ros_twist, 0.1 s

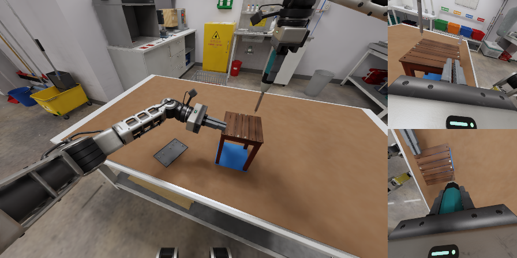R 534 -242 372, 0 -1 -100, 96 -27 0, 34. L 465 -104 214, -29 -94 -17, -95 30 0, 6. Base. Head 0 44. Camera 122 0 530, 72 0 -70, 0 -100 0

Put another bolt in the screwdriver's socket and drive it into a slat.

right_twist: {linear: {x: 0.000, y: 0.000, z: 0.000}, angular: {x: 0.00, y: 0.00, z: 0.00}}
right_gripper: {position: 0.001}
left_twist: {linear: {x: 0.010, y: 0.009, z: 0.021}, angular: {x: 0.00, y: 0.00, z: 0.00}}
left_gripper: {position: 0.008}
cmd_vel: {linear: {x: 0.000, y: 0.000}, angular: {z: 0.00}}
head: {pan: 0.00, tilt: 0.00}
